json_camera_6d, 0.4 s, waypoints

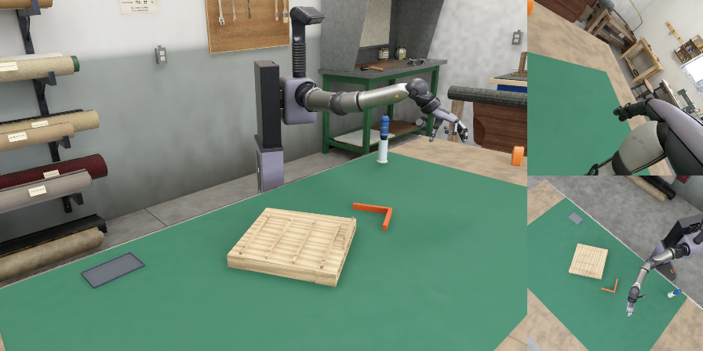R 617 -123 1385, 12 94 33, 92 2 -38, 81, tips 12 -10 103, 20 88 105, 5 90 106, -8 34 55. Base. Camera 654, -4 -93 -37
{"arm": {"position": [0.617, -0.123, 1.385], "rotation": [0.364, -0.353, 0.862, 0.923, 0.015, -0.383], "gripper": 0.081, "thumb": [0.012, -0.010, 0.103], "index": [0.020, 0.088, 0.105], "middle": [0.005, 0.090, 0.106], "ring": [-0.008, 0.034, 0.055]}, "base": [0.000, 0.000, 0.000]}

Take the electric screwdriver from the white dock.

{"arm": {"position": [0.567, -0.199, 1.515], "rotation": [0.161, -0.711, 0.685, 0.968, -0.022, -0.250], "gripper": 0.081, "thumb": [0.012, -0.010, 0.103], "index": [0.020, 0.090, 0.104], "middle": [0.005, 0.090, 0.106], "ring": [-0.008, 0.034, 0.055]}, "base": [0.000, 0.000, 0.000]}
